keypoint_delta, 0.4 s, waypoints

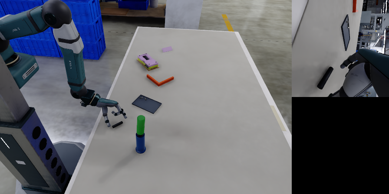R -148 752 677, 42 69 -59, 81 0 58, 55, tips 15 -1 125, 15 94 125, 6 44 74. Base. Camera 1551, 0 66 75, 100 0 0

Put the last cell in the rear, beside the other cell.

R500526500t500500500i500500500m500500500
